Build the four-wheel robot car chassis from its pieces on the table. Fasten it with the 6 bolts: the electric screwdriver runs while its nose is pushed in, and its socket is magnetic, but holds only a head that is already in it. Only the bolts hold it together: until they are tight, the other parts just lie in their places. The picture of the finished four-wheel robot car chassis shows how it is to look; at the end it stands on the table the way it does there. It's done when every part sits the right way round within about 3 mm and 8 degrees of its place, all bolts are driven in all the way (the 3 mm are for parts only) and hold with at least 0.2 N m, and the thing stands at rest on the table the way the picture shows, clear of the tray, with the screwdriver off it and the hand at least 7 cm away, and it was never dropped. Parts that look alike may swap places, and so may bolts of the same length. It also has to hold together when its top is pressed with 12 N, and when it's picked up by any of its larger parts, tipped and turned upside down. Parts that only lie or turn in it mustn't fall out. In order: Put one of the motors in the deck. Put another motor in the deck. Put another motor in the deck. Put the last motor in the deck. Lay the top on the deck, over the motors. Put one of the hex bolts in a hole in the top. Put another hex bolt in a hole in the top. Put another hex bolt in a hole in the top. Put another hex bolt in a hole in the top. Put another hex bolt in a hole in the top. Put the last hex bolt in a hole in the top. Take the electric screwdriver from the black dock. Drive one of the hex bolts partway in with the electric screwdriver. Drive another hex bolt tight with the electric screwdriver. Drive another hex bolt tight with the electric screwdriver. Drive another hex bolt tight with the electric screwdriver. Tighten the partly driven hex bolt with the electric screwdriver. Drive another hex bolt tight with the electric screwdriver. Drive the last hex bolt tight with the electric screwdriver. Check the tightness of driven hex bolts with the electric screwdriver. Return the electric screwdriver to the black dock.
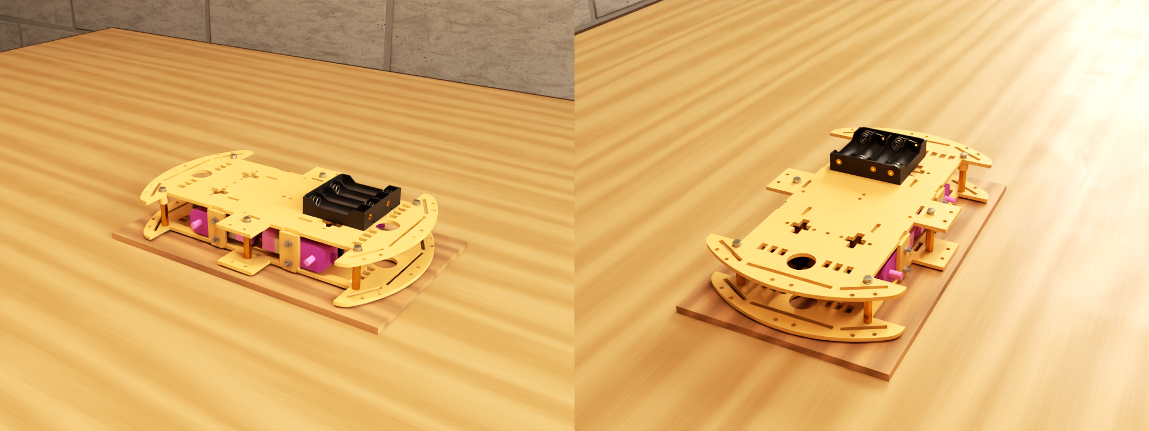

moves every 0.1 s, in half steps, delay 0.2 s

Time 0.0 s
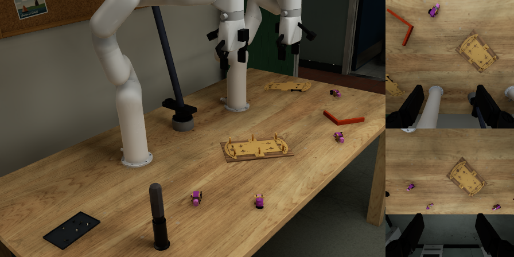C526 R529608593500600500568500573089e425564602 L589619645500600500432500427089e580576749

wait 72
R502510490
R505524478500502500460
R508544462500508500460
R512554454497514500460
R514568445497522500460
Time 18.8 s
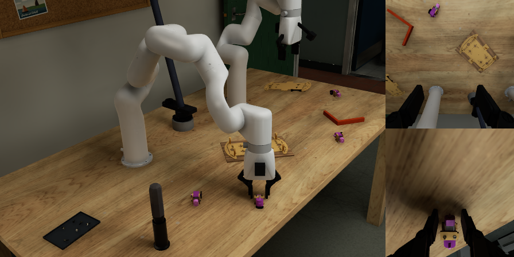C526 R544701531499599490599500490042e477580590 L589619645500600500432500427089e580576749

hold
hold
hold
hold
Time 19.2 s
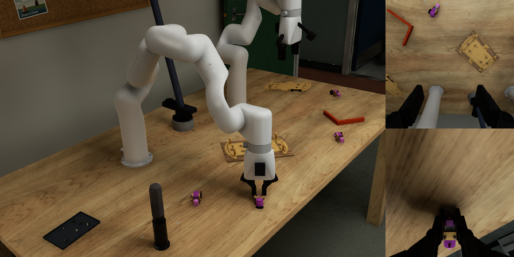C526 R544701531499599490599500490019e477580590 L589619645500600500432500427089e580576749

hold
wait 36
R500490500 L495500497
R500472500 L485502491500498500500
R501448502 L471504487497494500500
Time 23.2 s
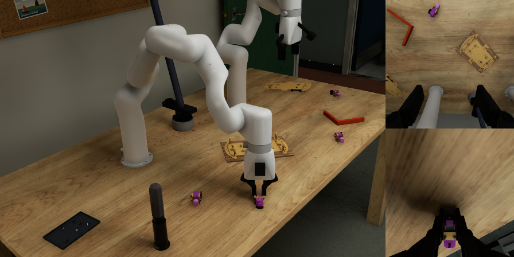C526 R544700531499599490599500490019e477580590 L588619645500600500432500427089e580576748

R503430503 L463506484494490502500
R500424516504506502500 L460504483491486505467
R497428531513518503500 L462504485491480505500
R498438545519526505500 L460502483488476505500
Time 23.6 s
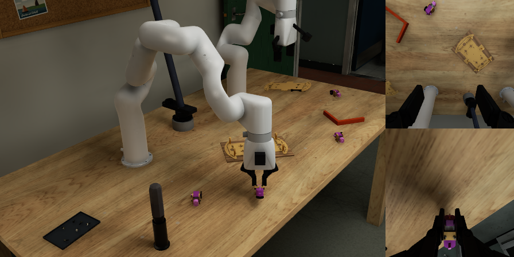C526 R544689532499599490599500489019e472576592 L583620642499600497436497423089e579576748

R500450547522530508500 L462504482487476506500
R501460546523530509500 L464502481486478509500
R501466546523532509500 L464502481488476507500
R501470546522532511500 L464502481488476507500
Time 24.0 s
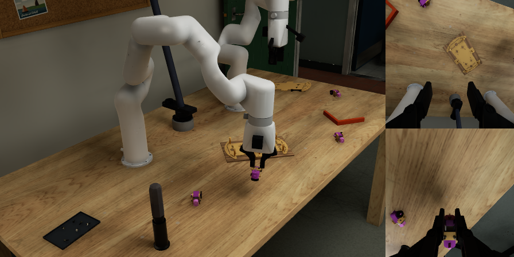C526 R543677541495600503596506471019e466573594 L574620639497599489450488414059e578576750

R501470548520532512500 L464502481488478507500e502504509
R501470548521532513500 L468504483489478509500
R499472550523530515500 L465504482488478510500
R501472551521530516500 L463504484488476510500
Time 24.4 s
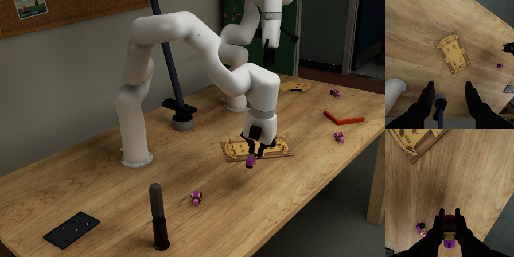C526 R543670552490597521584520450019e466572594 L566621634494598479468478408056e577576752

R499472552520530518500 L463504484489476512500
R501472551520530518500e513506503 L460502483489478512500
R500474547521530519500 L465504482489478512500
R498474548521530522500 L464502481489478512500
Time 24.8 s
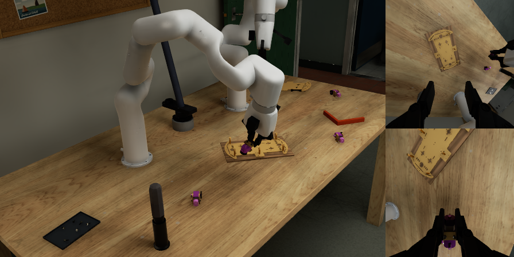C526 R543664562485592537568537437019e467573594 L558622631491595470486469406056e575576754

R497472547519528523500 L463504484490478513500
R498474548519526523500 L463502484490478513500
R501474548519526523500 L465504482490478513500
R501474548517526524500 L464504481490480513500
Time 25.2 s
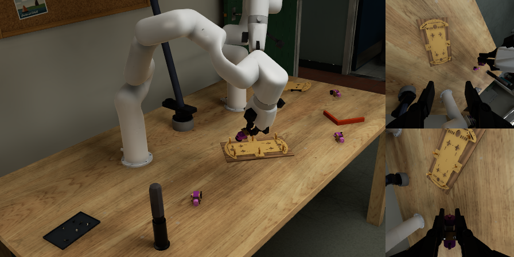C526 R543658572481583553547555431019e469574593 L550622627488592462505462408056e573576755

R501472551519526526500 L464504481489480515500
R501472548517524524500 L464504481489480515500
R498472548517522527500 L464504481490480516500
R499472550517520530500 L464506481491480515500
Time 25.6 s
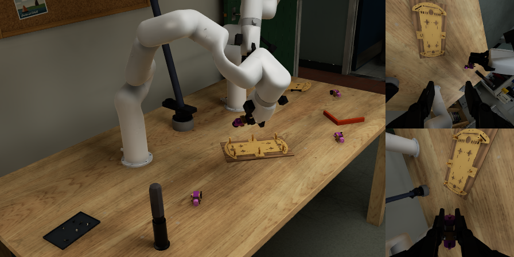C526 R543653581478573565526568432019e471575593 L544623623485588454520457412056e572575755

R499472550517520530500 L465506479491482515500
R499472550517520530500 L465510479493486511500e494492487
R499470552516518529500 L476512481496490508500
R499472555512514524500 L483516483497496505500
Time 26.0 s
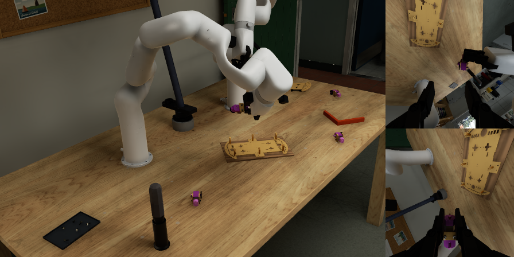C526 R543646593475559577498579439019e472576593 L535624618483583447538456419056e569573753

R496480552510508515500 L491516486
R495492541506506508500 L494514489
R494506531 L495514491
R495508522 L498514491
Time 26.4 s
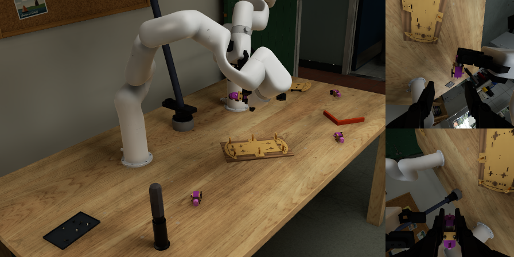C526 R542643604474550583483582445019e471575594 L532628615482582445540455420056e568571750

R496508517 L498512494
R496506511 L497508497
hold
hold
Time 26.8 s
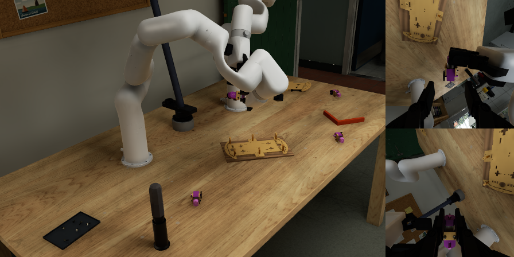C526 R541644607474549583482582446019e469574595 L532630614482582445540455420056e567570748

hold
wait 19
L499506496
L497518487502500499500
L494530484
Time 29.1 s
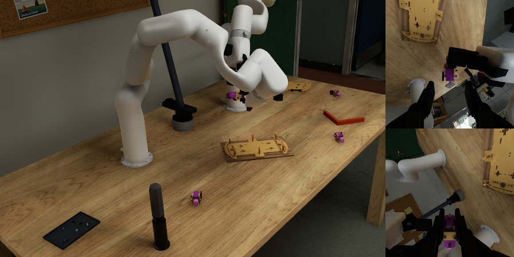C526 R541644607474549583483582446019e469574596 L532630614482582445540455420056e567570748

L493530482502502499500
L496528483
L496524485
L495518488499500498500
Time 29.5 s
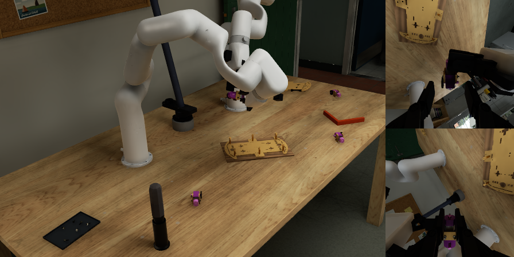C526 R541644607474549583483582446019e469574596 L531636610483583447539456419056e564568742

L495516491
L499510493500500500500
L501508494
L499504496
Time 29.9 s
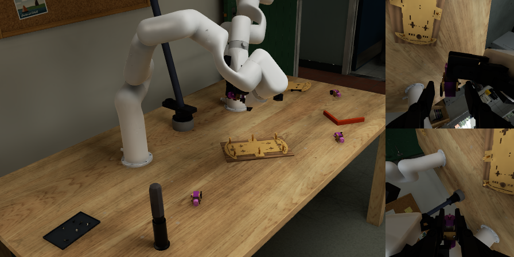C526 R541644607474549583483582446019e469574596 L530640608483583447539456419056e562567738

hold
hold
L500500500500500500460
L500500500500500500460
L500500500500500500460
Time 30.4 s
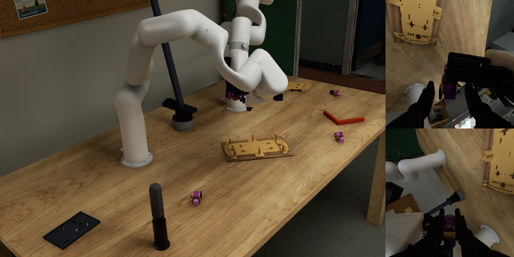C526 R541644607474549583483582446019e469574596 L530640607483583447539456419056e562566738

L500500500500500500460
L500500500500500500460
L500500500500500500464
hold
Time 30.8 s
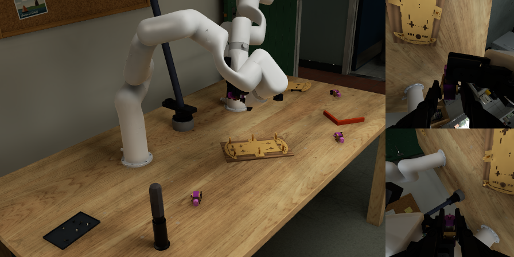C526 R541644607474549583483582446019e469574596 L530640607483583447539456419036e562566738

hold
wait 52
R500500500498500501519
hold
hold
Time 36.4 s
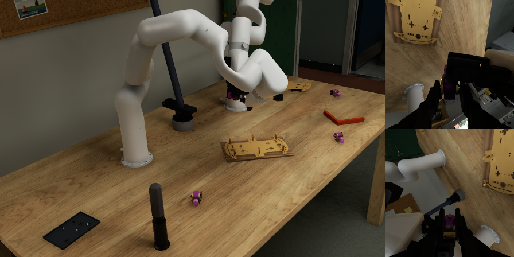C526 R541644607474549583482582446019e469574596 L530640607483583447539456419036e562566738

hold
hold
hold
R500500497
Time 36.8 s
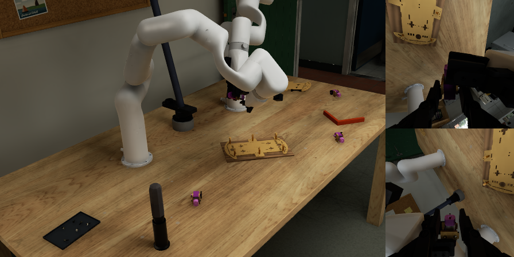C526 R541644607474550583482582445039e469574596 L530640607483583447539456419036e562566738

R506492485
R510482468
R512474449500500500503
R509476436500500500503
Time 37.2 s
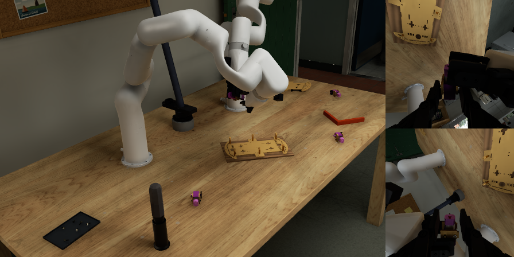C526 R542643606474550583482582445038e470575594 L530640607483583447539456419036e562566738

R494488420500500500503e524522475
R475502407500500500503 L502504499
R459522409498502504495 L506518498502502499500
R452532416495506507500 L510538497506502495500
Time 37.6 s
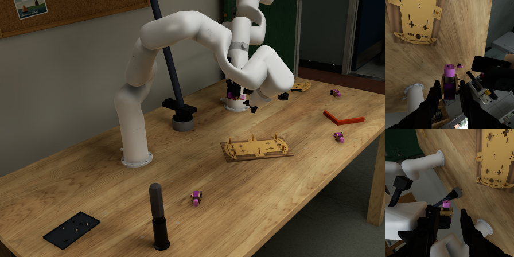C526 R542639591474550582482581445041e474578589 L530640607483583447539456419036e562566737

R450536427487510513500 L516556494514506491500
R455532433481516518500 L518568493523510487500
R462526444478520521500 L522578492529512484500
R463526448477522522500 L521584491531514485500
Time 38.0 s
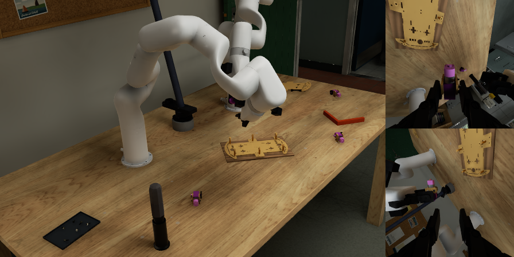C526 R532646574476554581474577441037e473579586 L533649606485587453535460415036e558565730

R466524453475522520500 L525582493531512485500
R468524451475524520500 L525582493533514483500
R467524450477524519500 L521582494534516485500
R468526451478524518500 L519582495533514486500
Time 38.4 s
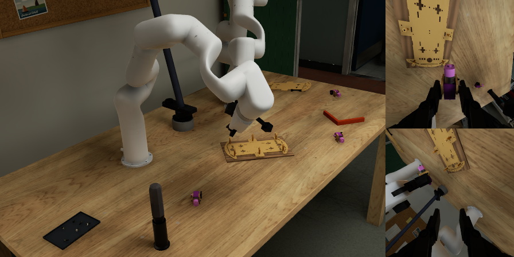C526 R524651563480563575453561436037e469576586 L537666605492597475522478405036e543565712

R468526451477526516500e489492509 L510576497525512490500e428538425
R468528451478526518500 L507566496518508493500
R469526453480526516500 L505554496510504497500
R468526454479528515500 L503544497
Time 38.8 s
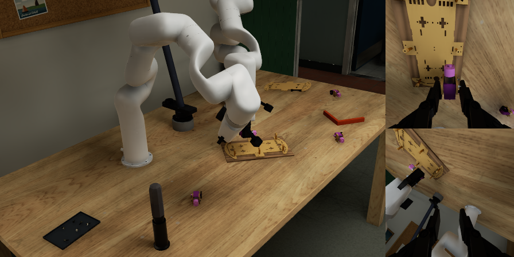C526 R518656554484571569436545438037e468575587 L540681604499600496512496401036e529570699

R467526450479528515500 L499534498
R467528450479528515500 L500526500
R465528451480530514500 L502516499
R466524453480530511500 L500512500
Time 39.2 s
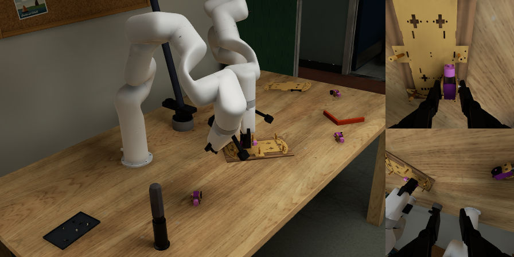C526 R511662542488580559418526449037e465573587 L541692603500600500510500401036e524575691

R465526451482532512500 L500510500
R466528453482532512500 L498508501
R465526451482532510500 L500504500
R466522453482532510500
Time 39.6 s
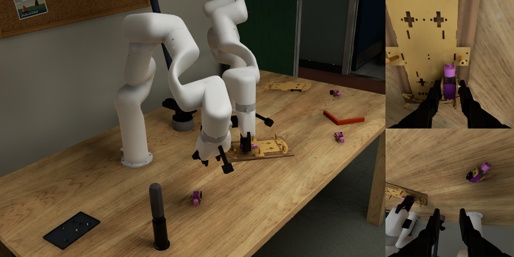C526 R503668532493586551407513466037e463572587 L541695603500600500510500401036e524576690

R467522450484532508500
R469528453484532508500e506502501
R465538454485530507500
R470544463488522505500
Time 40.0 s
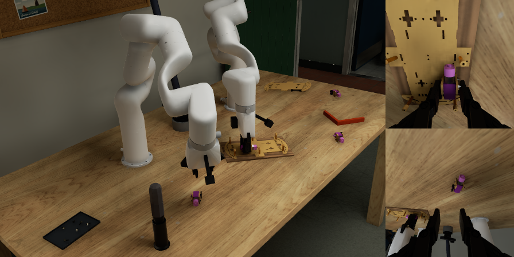C526 R497673522498591541401503488037e463572587 L541695603500600500510500401036e524576689

R477546478491514502500
R486544496496508501500
R498534507
R499528508
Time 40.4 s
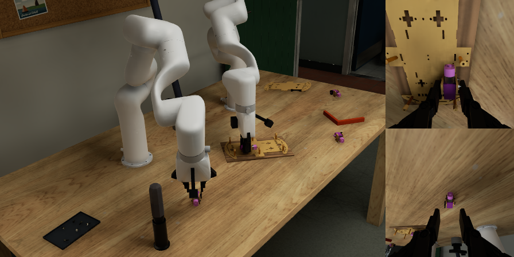C526 R491681515500594535400500502037e465574585 L541695603500600500510500401036e524576690

R501520507
R499514506
hold
R503502500
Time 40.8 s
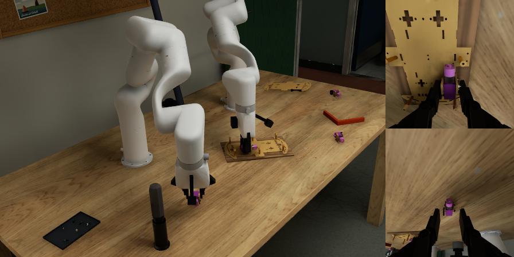C526 R490687517501594534400500503037e467575585 L541695603500600500510500401036e524576690

hold
hold
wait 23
L500500500500502500500
L500502500502504499500
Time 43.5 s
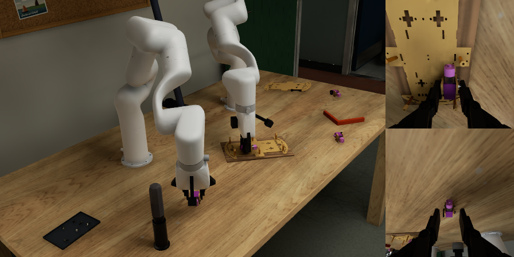C526 R491688517501594534400500503037e467575585 L541695603500600500510500401036e524576689

L502502499506506498500
L502502496507506496500
L502502496507506496500
L502502499507506496500
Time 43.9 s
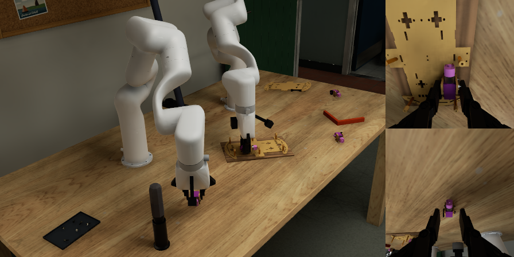C526 R491688517501594534400500503037e467575585 L541695603501600502507502400036e523577689

L502502499507506496500
L502502499507506496500
L500502497507506496500e488512492
L499502498506506498500
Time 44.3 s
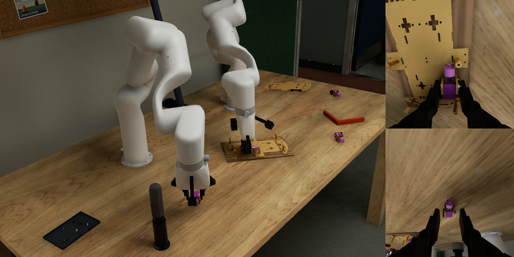C526 R491688517501594534400500503037e467575585 L541696603505600508503508400036e522579686

L500504500
L502504499502502499500
hold
L498502501
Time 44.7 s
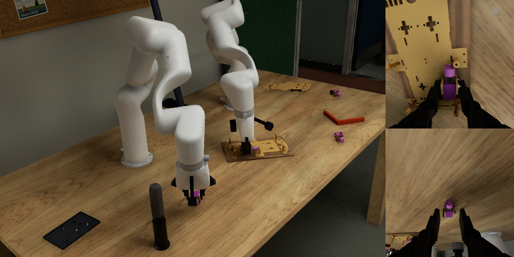C526 R491688517501594534400500503037e467575585 L542697602506599511500511401036e521581685

L501502502
L500502503
L498500501
L497500503
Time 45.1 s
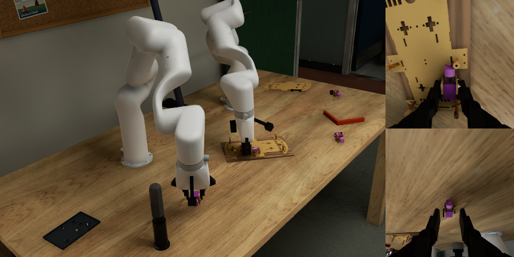C526 R491688517501594534400500503037e467575585 L541697603506599511500511401036e521581684

L497500503
L496500501498498501500
L497500500497496503500
L498500501494494502500
